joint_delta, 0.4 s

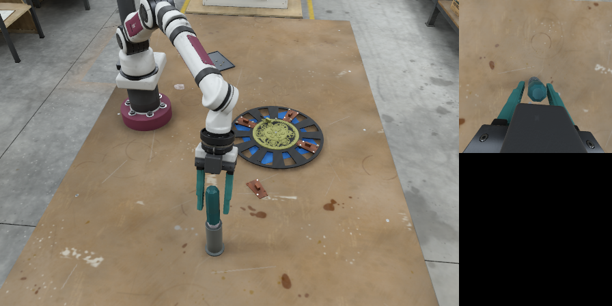R joints 53 49 61 -34 65 31, 302 -499 925, -4 -34 -94, -100 8 1, 46. Camera 385 -996 1563, -7 72 -69, 100 10 0

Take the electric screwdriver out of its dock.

R507524497512468509460
